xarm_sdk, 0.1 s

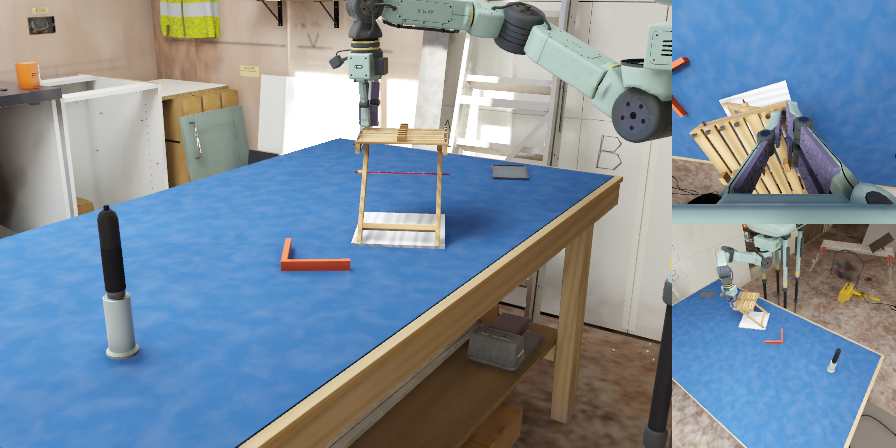R 783 175 227, -3 -1 -100, 19 -98 0, 5. Base. Camera -122 1554 529, 56 -77 -32, -81 -58 -1
arm.set_servo_cartesian([783.2, 174.9, 226.8, 180.0, 1.5, 11.2])
arm.set_gripper_position(34)
base.move(0.0, 0.0, 0.0)

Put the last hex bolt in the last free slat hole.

arm.set_servo_cartesian([783.3, 174.9, 224.3, 179.9, 1.6, 11.2])
arm.set_gripper_position(0)
base.move(0.0, 0.1, 0.0)
